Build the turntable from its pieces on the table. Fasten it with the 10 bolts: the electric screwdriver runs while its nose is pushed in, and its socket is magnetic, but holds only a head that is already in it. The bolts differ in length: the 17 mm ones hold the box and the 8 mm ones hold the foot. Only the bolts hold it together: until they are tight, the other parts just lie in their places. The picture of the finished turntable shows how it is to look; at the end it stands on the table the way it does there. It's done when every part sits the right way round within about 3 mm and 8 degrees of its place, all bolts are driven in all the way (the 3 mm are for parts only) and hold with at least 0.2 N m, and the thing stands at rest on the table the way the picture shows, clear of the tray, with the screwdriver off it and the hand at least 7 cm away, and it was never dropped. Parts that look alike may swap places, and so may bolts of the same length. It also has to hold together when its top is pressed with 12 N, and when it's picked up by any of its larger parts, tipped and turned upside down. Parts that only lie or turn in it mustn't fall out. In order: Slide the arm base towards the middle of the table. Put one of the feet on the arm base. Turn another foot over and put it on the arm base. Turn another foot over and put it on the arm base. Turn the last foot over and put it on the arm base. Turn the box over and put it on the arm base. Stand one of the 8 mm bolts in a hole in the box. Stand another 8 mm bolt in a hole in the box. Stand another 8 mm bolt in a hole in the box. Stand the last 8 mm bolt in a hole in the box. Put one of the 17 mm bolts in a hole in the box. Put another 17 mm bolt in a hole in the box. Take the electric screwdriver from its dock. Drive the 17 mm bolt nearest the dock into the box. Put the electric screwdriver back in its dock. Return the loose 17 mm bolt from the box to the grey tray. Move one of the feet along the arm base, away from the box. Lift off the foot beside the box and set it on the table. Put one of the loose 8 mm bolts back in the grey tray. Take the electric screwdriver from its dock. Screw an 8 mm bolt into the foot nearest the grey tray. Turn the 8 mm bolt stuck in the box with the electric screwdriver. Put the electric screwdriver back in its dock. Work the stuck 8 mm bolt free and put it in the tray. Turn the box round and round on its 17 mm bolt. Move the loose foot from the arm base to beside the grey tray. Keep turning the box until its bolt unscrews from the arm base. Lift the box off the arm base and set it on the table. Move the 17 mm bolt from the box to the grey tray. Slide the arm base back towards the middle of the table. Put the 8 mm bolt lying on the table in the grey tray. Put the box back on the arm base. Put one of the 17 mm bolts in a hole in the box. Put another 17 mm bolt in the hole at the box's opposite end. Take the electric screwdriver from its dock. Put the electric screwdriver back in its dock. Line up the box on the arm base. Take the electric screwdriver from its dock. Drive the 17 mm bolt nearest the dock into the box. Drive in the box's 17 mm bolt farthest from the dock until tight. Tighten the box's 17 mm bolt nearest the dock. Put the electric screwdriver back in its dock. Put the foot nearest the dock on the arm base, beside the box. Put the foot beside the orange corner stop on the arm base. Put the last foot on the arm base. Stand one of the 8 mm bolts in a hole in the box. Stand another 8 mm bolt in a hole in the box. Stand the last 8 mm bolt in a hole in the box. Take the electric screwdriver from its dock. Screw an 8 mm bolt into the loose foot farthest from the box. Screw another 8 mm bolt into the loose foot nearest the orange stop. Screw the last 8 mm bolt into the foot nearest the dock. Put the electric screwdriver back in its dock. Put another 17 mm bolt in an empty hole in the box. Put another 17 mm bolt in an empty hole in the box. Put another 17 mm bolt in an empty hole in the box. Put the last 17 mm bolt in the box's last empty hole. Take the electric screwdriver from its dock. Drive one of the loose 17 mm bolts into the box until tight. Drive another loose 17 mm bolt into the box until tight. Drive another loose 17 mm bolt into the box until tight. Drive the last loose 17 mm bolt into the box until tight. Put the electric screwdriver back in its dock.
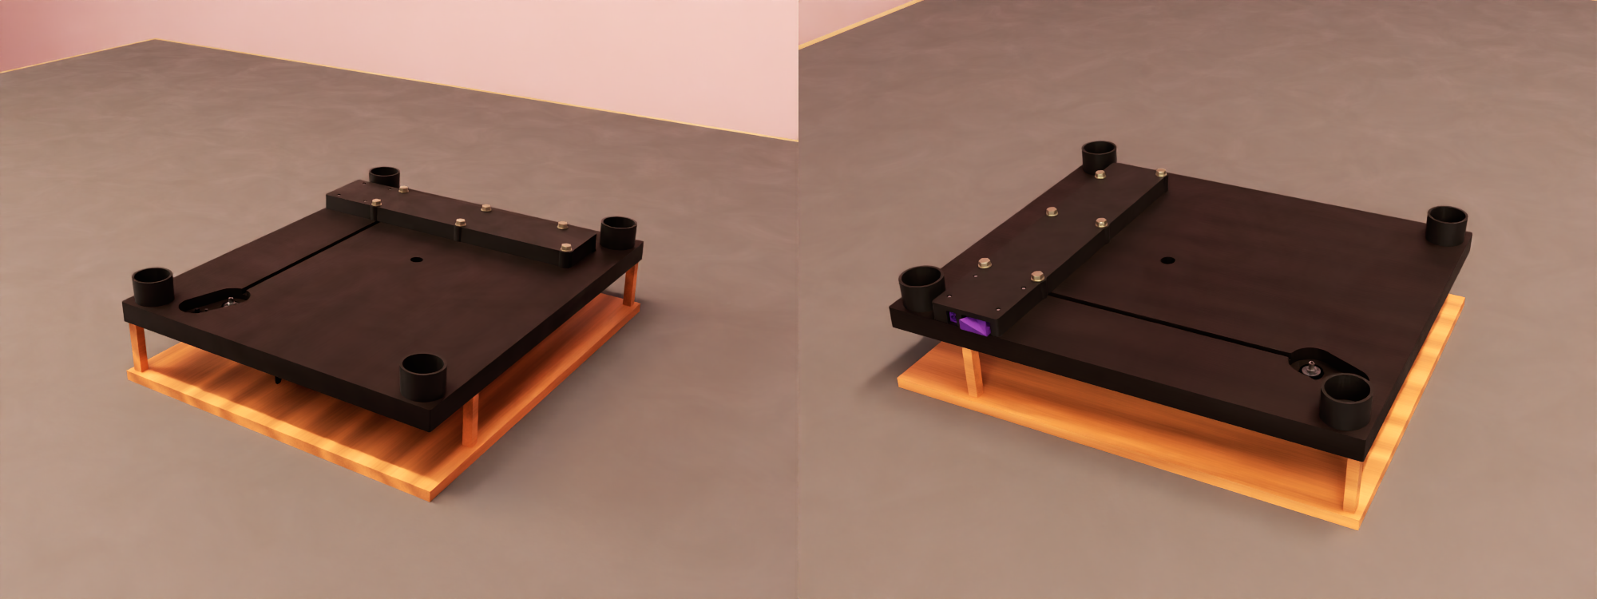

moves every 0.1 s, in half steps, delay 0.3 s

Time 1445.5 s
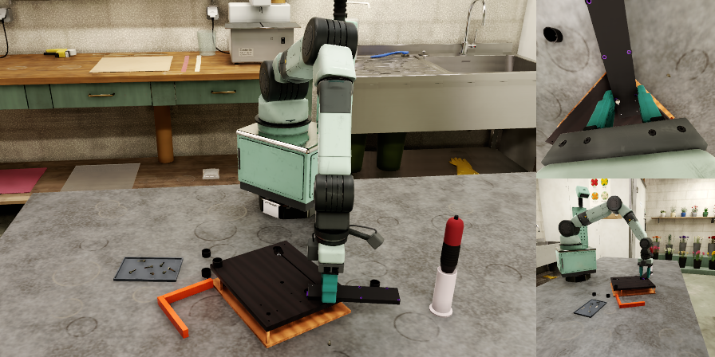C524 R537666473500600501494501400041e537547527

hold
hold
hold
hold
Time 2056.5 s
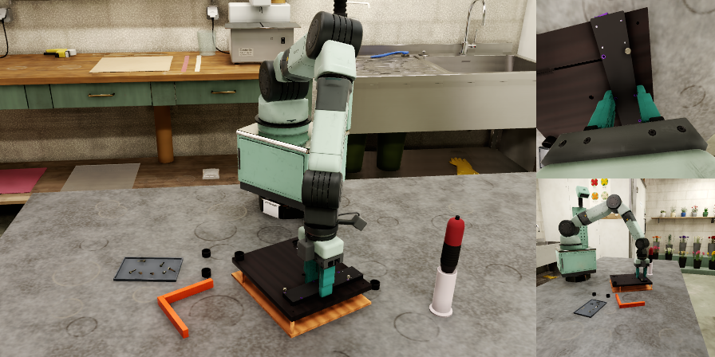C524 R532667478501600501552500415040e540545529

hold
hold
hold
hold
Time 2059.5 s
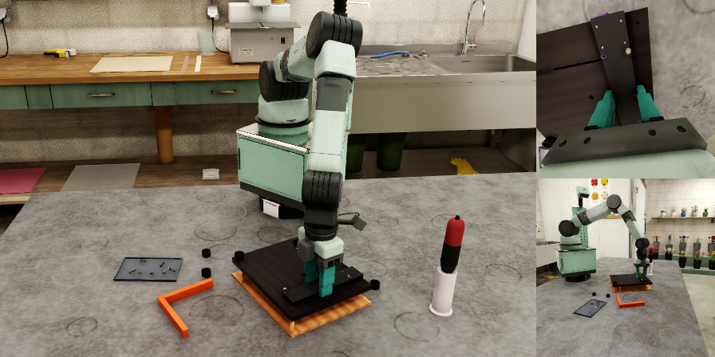C524 R532667478501600501552500415040e540545529

hold
hold
hold
hold
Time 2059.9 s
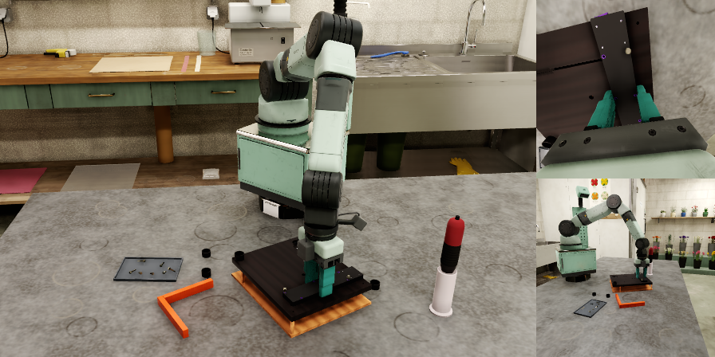C524 R532667478501600501552500415040e540545529

hold
hold
hold
hold
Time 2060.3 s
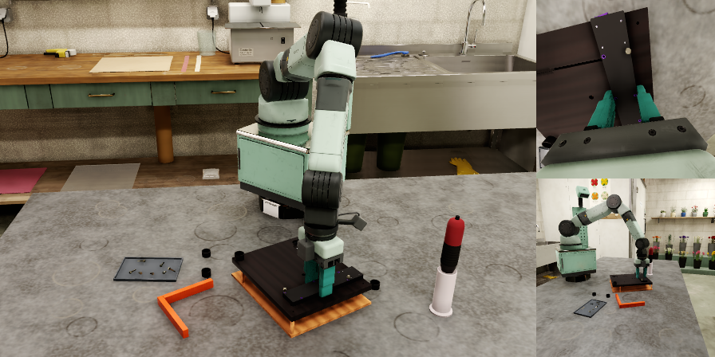C524 R532667478501600501552500415040e540545529

hold
hold
hold
hold
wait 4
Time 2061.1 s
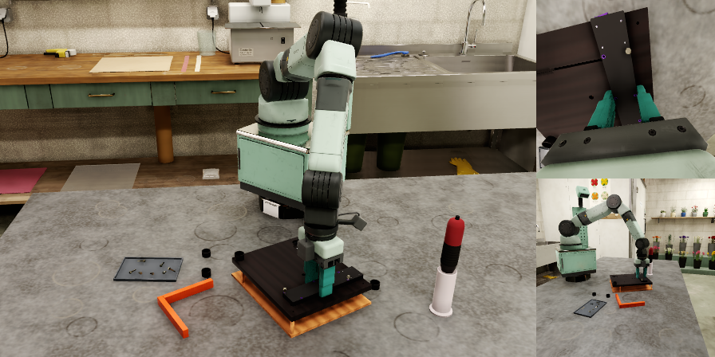C524 R532667478501600501552500415040e540545529

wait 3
R500500500500500500514
R500500500500500500512
hold
hold
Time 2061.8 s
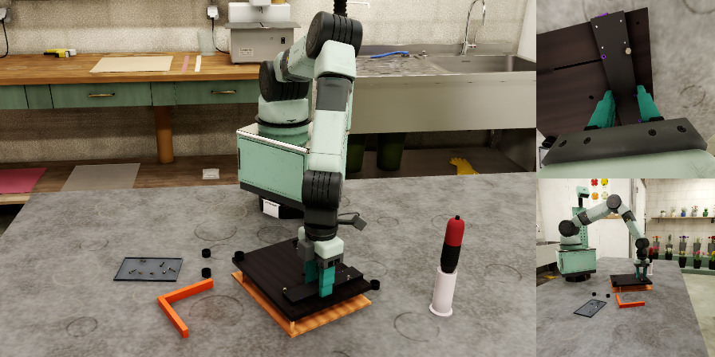C524 R532667478501600501552500415040e540545529

hold
hold
R500498500
R500494500
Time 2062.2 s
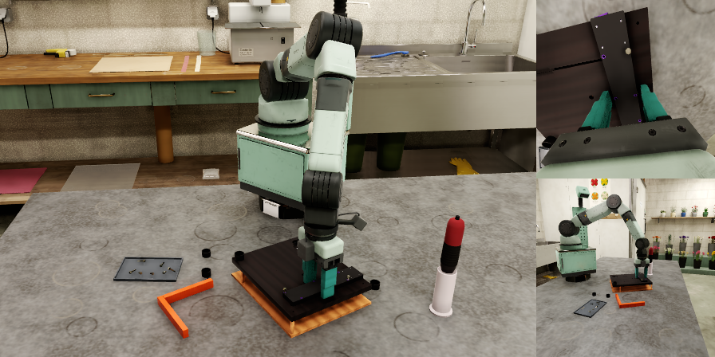C524 R532667478501600501552500415052e540545529

R500488500
R500482500
R500476500
R500472500
R500478500
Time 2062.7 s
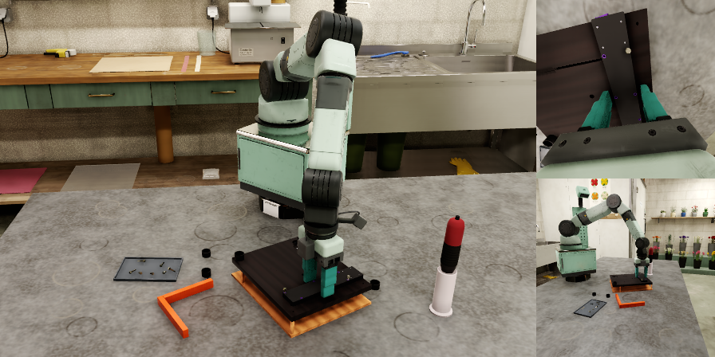C524 R532665478501600501552500415052e540543530

R500490500
hold
hold
hold
